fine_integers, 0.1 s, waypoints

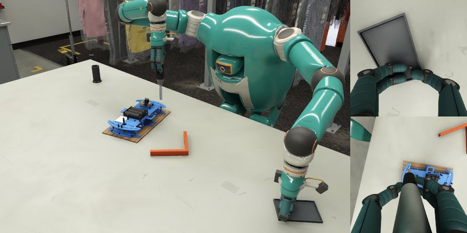R 425 -136 213, -1 0 -100, 88 47 0, 21, tips 0 -19 145, 12 20 147, -12 18 146. L 607 520 2, 0 0 -100, 96 29 0, 5, tips 0 11 128, 12 -11 130, -12 -11 130. Base. Camera 1273 739 651, -64 -60 -48, -68 73 0
42549,-13629,21294,-16067,-26905,15,2091,0,-1888,14450,1151,2022,14651,-1152,1804,14583,60656,52033,192,18730,25205,-20,519,0,1141,12775,1151,-1095,13035,-1152,-1082,13041,0,0,0

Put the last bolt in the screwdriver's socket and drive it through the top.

42606,-13547,22031,-16091,-26880,-16,666,0,785,13181,1152,-253,13799,-1152,-253,13694,60708,52064,188,18762,25221,-45,0,0,1046,12947,1151,-602,13045,-1152,-587,13049,53,-19,-2
